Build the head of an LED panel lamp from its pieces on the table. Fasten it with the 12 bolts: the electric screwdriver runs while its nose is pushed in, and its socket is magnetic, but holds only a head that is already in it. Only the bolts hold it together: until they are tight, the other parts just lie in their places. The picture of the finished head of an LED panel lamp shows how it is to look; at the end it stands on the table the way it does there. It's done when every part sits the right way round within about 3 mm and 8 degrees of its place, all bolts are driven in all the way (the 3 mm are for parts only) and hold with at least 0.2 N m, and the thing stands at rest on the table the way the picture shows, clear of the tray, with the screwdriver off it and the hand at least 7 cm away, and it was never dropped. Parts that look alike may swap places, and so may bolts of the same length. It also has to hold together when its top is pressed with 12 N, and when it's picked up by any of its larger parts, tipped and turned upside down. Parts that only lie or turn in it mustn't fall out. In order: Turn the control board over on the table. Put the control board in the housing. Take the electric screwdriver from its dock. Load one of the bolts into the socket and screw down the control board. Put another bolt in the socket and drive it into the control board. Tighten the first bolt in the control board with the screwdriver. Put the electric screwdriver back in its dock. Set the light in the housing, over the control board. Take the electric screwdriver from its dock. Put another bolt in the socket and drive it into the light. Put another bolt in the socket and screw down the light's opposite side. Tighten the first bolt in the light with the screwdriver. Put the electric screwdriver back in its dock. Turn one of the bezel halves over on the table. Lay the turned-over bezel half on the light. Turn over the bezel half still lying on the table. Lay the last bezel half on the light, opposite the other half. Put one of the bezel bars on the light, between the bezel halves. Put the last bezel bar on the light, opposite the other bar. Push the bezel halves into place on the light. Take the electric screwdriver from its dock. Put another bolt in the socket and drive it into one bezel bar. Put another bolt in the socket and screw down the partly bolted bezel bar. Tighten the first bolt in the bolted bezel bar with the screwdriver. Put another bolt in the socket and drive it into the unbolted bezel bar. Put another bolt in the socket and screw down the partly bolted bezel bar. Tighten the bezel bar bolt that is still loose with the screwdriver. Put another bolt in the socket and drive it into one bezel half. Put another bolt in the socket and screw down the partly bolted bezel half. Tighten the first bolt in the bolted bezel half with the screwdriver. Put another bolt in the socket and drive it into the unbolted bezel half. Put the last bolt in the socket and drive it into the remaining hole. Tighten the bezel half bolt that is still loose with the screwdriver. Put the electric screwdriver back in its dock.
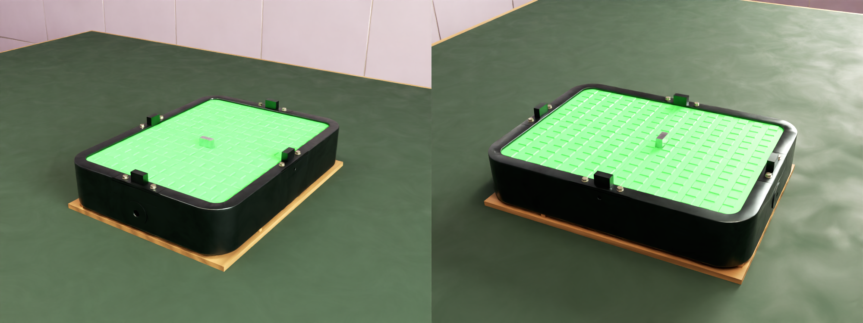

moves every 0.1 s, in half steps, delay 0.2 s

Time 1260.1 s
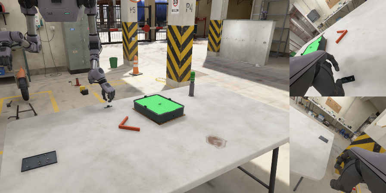C522 R276582577503600492527491404018t515523624i522569625m505544574r489540566l473538560e267562680 L424654605500600500422500562011t516472609i523435610m505456574r489460566l473462560e388563688

L501500502500498500500
hold
L500500500
hold
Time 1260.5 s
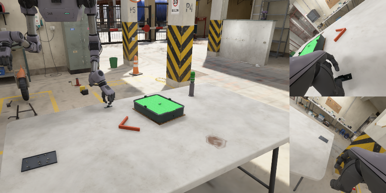C522 R276582577503600492527491404018t515523624i522569625m505544574r489540566l473538560e267562680 L424656605500600500421500561011t516472609i522435610m505456574r489460566l473462560e389563687

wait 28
L500502500
L502508500
L504514501
L506520501
L504522499
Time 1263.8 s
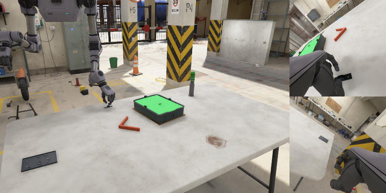C522 R276582577503600492527491404018t515523624i522569625m505544574r489540566l473538560e267562680 L424657606500600500421500561011t516472609i522435610m505456574r489460566l473462560e389563686

L502520499
L500514498
L500508500
L500506500
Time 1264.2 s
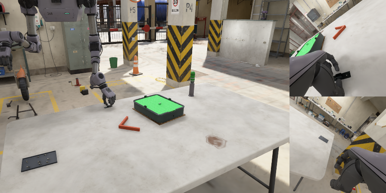C522 R276582577503600492527491404018t515523624i522569625m505544574r489540566l473538560e267562680 L425661605500600500421500561011t516472609i522435610m505456574r489460566l473462560e390564683

hold
hold
hold
hold
